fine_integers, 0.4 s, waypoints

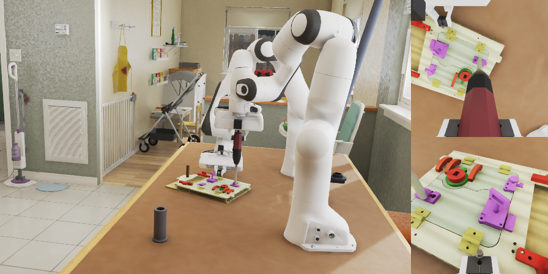R 409 -114 41, 0 86 -51, 100 0 0, 2. L 328 -17 233, 0 0 -100, -100 0 0, 34. Camera 208 1623 590, 15 -96 -22, -99 -16 4
40868,-11432,4127,-15892,-15911,-9119,166,32822,-1745,23295,22205,-22174,36,3417

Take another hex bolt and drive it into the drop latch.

40780,-11444,3992,-15894,-15915,-9128,0,32835,-1747,23285,22211,-22179,73,0
